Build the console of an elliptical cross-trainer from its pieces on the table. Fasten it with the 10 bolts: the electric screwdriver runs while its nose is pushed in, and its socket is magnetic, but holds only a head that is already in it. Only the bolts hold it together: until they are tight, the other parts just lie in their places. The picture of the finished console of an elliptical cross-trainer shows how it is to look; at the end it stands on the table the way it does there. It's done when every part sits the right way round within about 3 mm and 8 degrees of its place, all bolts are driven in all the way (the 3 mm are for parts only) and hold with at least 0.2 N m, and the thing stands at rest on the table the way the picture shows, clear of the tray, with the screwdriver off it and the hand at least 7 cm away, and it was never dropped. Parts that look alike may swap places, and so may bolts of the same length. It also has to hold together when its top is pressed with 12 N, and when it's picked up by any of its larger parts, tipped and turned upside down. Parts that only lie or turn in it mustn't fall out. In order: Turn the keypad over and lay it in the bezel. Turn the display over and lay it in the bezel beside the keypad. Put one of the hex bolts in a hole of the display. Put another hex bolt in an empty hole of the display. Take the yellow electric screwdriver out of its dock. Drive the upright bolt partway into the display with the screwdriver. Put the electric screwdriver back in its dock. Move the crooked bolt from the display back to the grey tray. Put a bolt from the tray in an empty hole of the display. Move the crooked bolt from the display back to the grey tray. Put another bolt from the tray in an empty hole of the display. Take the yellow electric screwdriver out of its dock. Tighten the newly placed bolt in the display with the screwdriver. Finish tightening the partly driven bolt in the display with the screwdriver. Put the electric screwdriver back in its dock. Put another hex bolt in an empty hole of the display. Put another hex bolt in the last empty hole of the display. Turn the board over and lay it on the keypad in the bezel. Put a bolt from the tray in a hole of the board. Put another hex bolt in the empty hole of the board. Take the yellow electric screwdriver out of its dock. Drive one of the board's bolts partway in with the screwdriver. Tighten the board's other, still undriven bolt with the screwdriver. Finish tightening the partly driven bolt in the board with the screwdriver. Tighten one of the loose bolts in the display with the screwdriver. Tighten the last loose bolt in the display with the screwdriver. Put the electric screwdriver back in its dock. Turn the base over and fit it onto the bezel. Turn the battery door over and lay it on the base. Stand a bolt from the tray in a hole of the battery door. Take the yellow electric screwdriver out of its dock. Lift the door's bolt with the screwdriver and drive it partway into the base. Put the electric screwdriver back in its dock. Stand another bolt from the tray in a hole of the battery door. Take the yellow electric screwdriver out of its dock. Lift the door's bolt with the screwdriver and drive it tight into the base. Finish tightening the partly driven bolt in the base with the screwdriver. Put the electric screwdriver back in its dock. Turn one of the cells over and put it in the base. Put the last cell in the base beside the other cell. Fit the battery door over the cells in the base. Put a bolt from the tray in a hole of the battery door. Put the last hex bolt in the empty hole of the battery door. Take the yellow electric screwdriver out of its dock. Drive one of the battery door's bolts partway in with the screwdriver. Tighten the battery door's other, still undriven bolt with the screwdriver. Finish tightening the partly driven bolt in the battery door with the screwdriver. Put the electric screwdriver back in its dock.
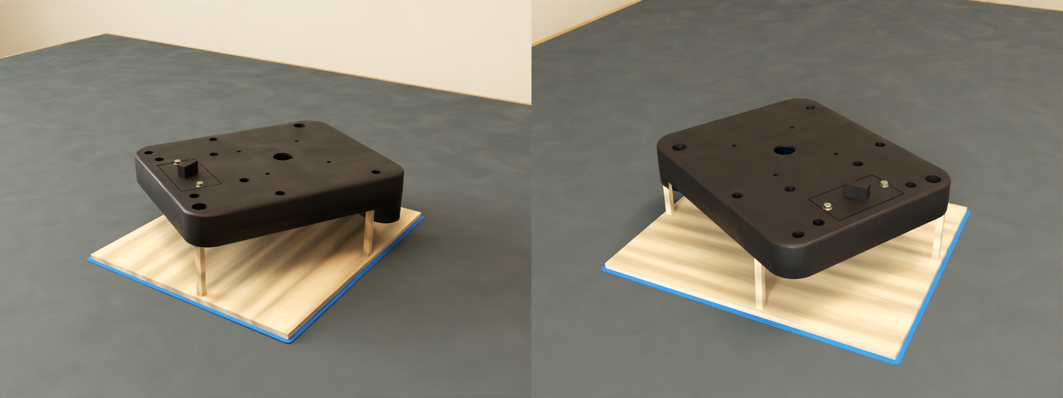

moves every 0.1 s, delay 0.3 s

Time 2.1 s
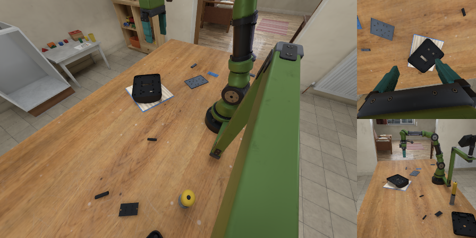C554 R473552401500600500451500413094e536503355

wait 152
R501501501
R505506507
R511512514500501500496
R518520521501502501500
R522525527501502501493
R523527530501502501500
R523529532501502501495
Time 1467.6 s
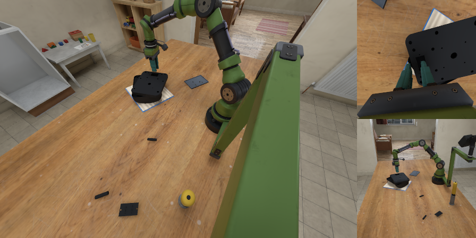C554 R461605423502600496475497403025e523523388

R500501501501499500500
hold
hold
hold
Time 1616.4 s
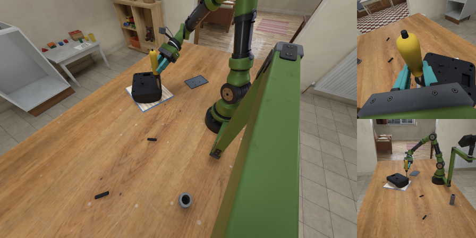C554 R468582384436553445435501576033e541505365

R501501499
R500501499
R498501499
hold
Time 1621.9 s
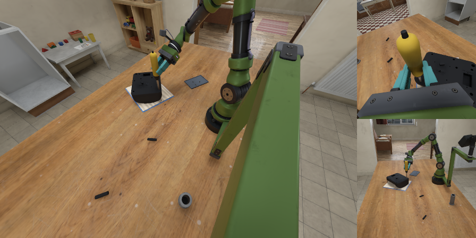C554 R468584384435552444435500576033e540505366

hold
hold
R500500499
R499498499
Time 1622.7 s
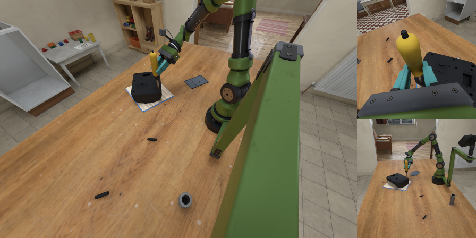C554 R468583384436553445435500576033e540505366

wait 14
R500494500
R499486500
R499485501
R500491501
R500495500
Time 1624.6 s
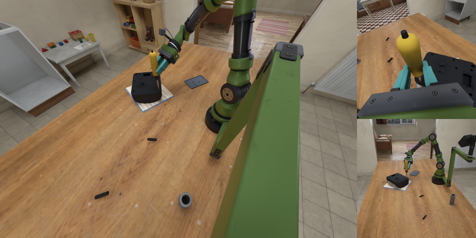C554 R468583384436553445435500576033e541505365

hold
R500499500
hold
hold
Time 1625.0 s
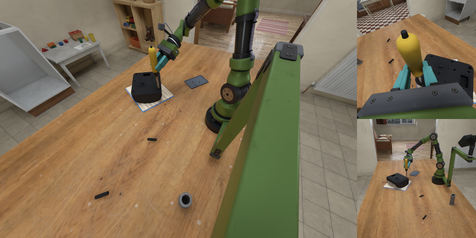C554 R468579384436553445435500576033e542504363

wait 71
R500499500
R500495500
R500489500
R500486500
R500485499
R501487495500498501500
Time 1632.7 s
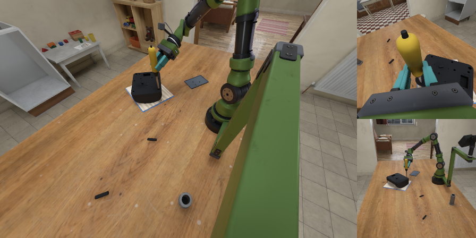C554 R468578384436553445435500576033e542504363

R503490490500497501500
R505494481499494500500
R508498471499490500500
R511499459500486500500
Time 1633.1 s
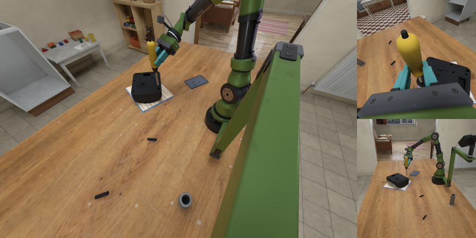C554 R468572383436553444434500575033e544503360

R513498451500484500500
R513498449500483500500
R514499450500483500500
R514500450499483500500
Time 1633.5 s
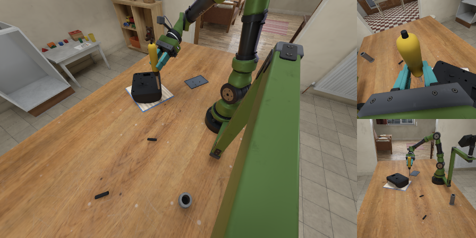C554 R472571370445553436424500565033e546501355

R513501450499483500500
R513502449500483500500
R513501449500483500500
R512501450499483500500
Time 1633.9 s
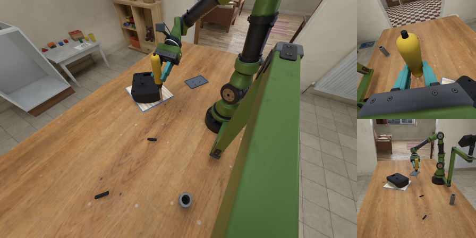C554 R478570348463553424410500544033e549500347

R513501451499483500500
R513500452500483501500
R514500453500484501500
R513500453499484500500
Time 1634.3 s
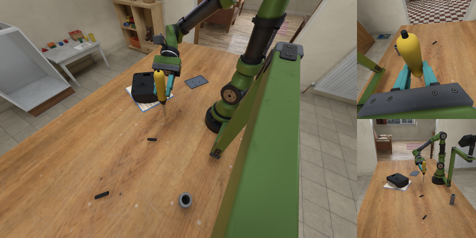C554 R483571325484553417402500519033e551500343

R512500452499483500500
R512500452500483500500
R513499452500484500500
R513499452499484500500
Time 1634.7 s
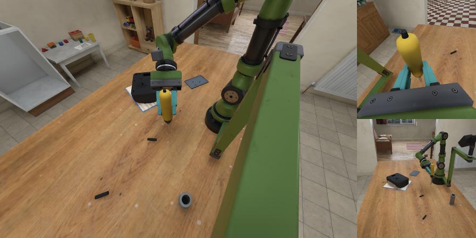C554 R490572301508553416400500490033e550500341

R513499452499484500500
R512499452499484500500
R510499453500484500500
R509500457500485500500e459512502
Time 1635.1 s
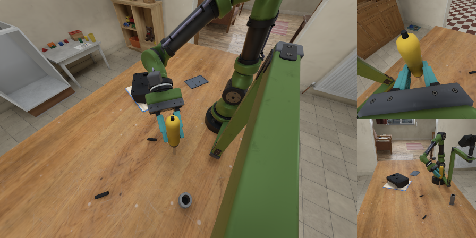C554 R495572283527553420405500468033e544501342

R508501461499487500500
R506500470499490500500
R505500479499493500500
R502502487499496500500
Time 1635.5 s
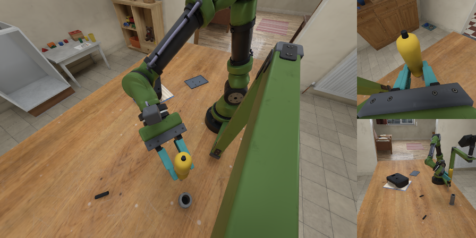C554 R501573262546554430416500445033e529504343

R501504493500498500500
R501504498500499500500
R501503499
hold
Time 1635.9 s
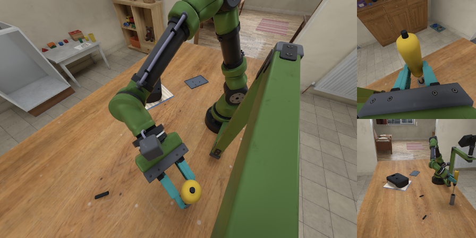C554 R504573252555553435424499435033e519508341

hold
hold
hold
hold
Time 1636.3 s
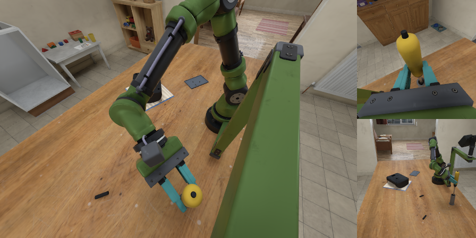C554 R504575251555553436424499435033e518509340

R500500500500500499500
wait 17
R500501501
R500506501
R500514502
R500523502
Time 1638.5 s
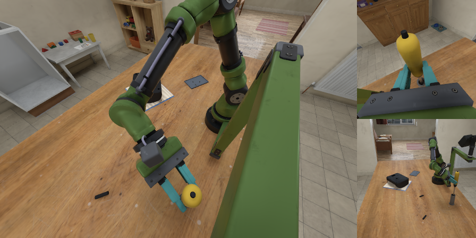C554 R504575251555553436424500435033e518509340

R499529501
R499531500
R500529499
R501523500
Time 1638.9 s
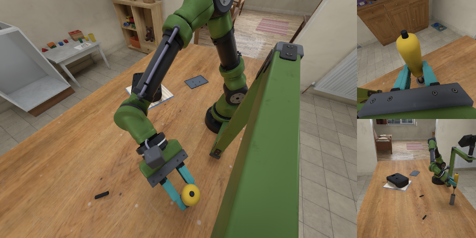C554 R504581252555553436424500435033e514511340

R501517501
R500512500
R500508500
R499504500
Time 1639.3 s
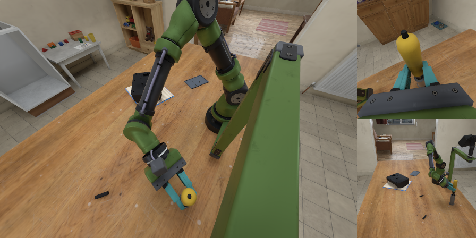C554 R504594252556553436424500435033e507516339

R499502500500500500529
R500501500
hold
hold
